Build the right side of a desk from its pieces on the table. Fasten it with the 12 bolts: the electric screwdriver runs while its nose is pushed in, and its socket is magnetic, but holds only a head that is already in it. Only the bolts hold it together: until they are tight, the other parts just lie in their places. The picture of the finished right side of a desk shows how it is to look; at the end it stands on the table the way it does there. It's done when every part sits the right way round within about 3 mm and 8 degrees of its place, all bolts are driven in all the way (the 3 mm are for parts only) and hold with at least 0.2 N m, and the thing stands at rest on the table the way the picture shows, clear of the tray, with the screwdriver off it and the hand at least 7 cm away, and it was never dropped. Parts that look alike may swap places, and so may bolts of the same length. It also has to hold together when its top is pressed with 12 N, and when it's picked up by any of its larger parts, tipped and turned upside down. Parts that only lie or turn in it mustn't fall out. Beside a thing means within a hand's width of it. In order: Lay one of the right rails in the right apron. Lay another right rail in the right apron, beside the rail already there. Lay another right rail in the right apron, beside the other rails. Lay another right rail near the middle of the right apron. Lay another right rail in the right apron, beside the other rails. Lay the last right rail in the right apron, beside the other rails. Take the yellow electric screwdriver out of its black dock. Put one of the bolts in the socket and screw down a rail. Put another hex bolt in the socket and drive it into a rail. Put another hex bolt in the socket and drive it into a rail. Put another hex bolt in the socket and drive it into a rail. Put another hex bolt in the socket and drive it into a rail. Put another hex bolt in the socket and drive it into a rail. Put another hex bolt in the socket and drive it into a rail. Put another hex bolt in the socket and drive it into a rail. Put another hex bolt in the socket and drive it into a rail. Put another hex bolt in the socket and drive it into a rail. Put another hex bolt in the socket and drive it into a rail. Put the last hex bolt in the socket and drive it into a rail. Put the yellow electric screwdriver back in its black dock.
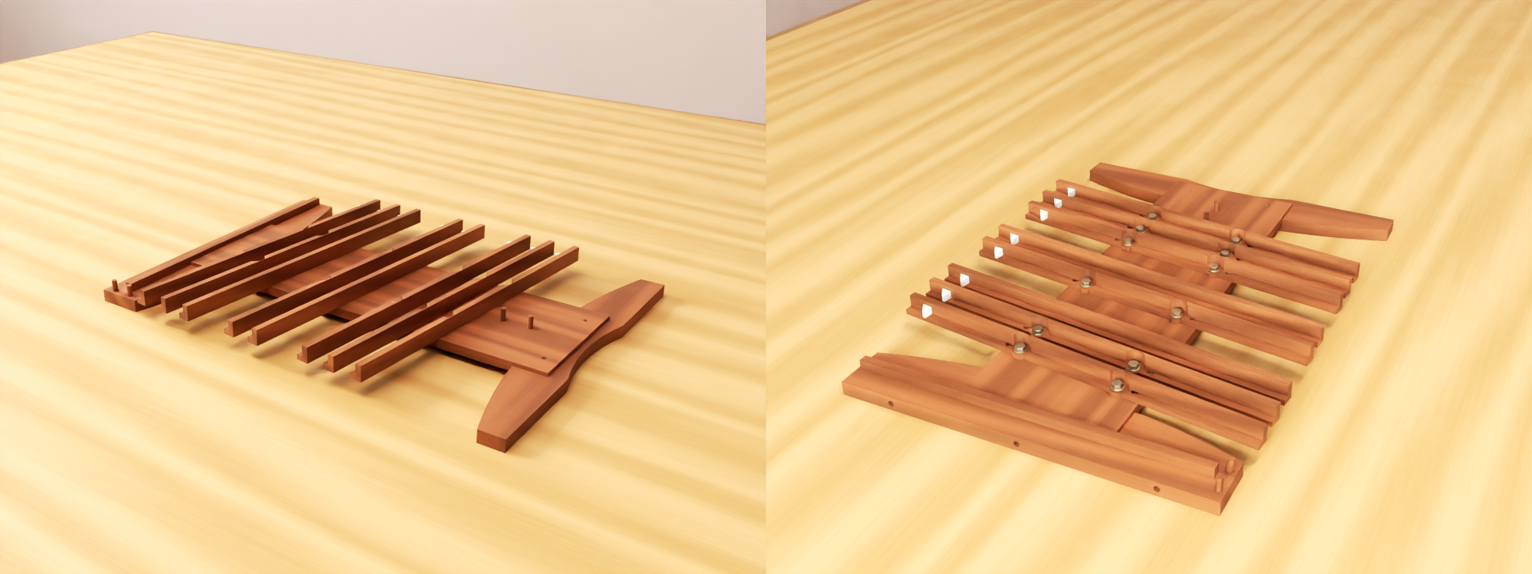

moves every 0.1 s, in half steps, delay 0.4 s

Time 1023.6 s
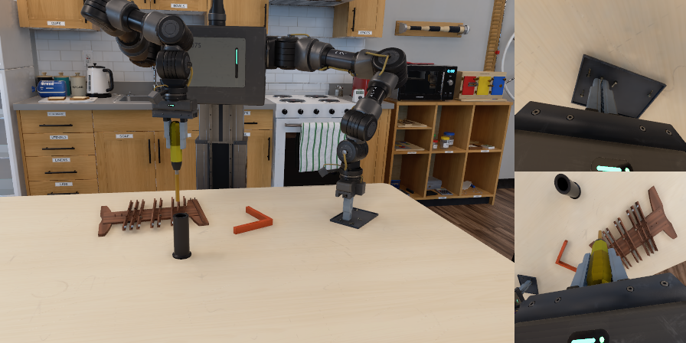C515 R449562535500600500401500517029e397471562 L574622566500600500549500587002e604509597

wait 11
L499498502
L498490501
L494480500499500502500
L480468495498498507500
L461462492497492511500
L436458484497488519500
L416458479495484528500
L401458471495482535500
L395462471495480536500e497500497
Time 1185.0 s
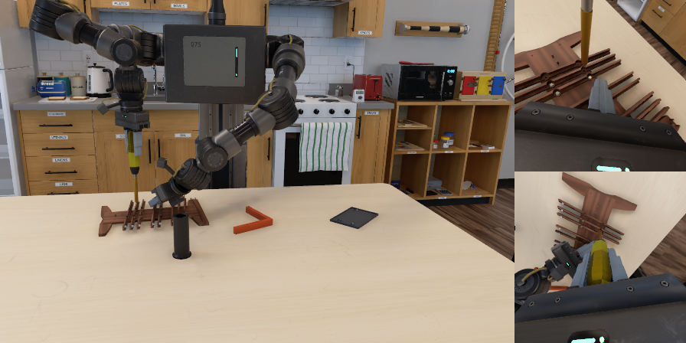C515 R410574565501600500422500563029e355478570 L420615569429558540550500587000e517537567

hold
hold
hold
hold
hold
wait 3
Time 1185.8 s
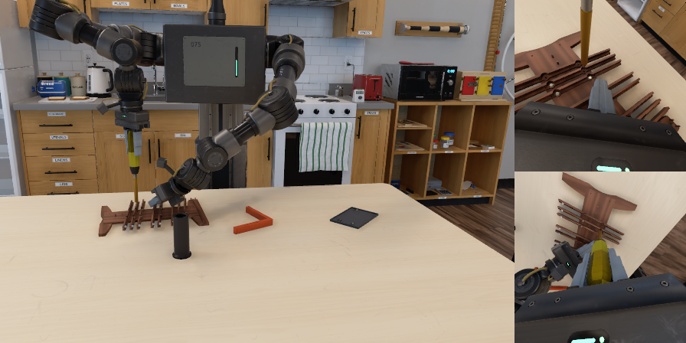C515 R410574565501600500422500563029e355478570 L420615569429558540550500587000e517537567

hold
hold
hold
hold
hold
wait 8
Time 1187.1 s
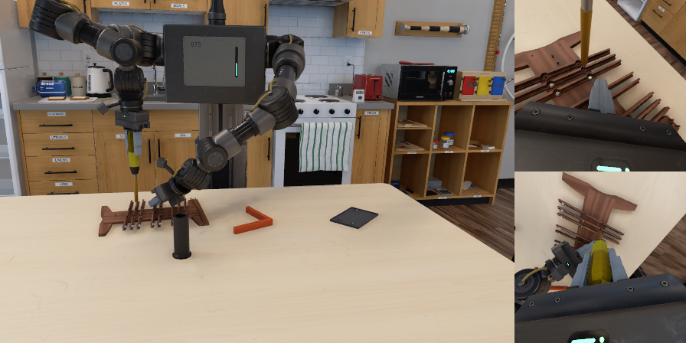C515 R410574565501600500422500563029e355478570 L420615569429558540550500587000e517537567

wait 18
R500500500
R498504501
R498508501
R500510500
R500510500
R501508502
